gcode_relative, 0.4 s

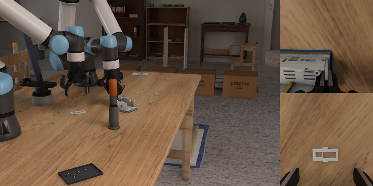R 243 -107 98, -1 0 -100, -74 -67 1, 83. L 377 25 46, 8 5 -100, -90 42 -5, 2. Camera 910 -1527 524, -25 93 -27, 97 26 0

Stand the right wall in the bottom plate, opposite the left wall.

T2 G91 G1 X-1.0 Y-4.5 Z-0.5 A0.0 B0.0 C0.0 S0.0
